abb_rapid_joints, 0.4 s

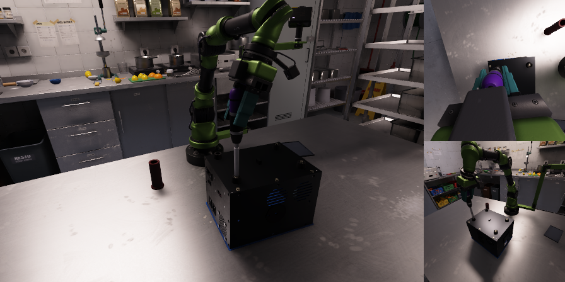R joints 9 24 9 61 -66 116 50, 455 -111 347, 1 -39 -92, -100 4 -2, 34. Camera 886 -369 524, -83 38 -42, 43 90 -3
MoveAbsJ [8.9,23.9,9.1,60.5,-65.8,116.5,50.4], vmax, fine, tool0;
g_MoveTo 34.4;

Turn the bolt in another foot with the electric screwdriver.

MoveAbsJ [8.9,24.0,9.1,60.6,-65.9,116.6,50.3], vmax, fine, tool0;
g_MoveTo 0.2;
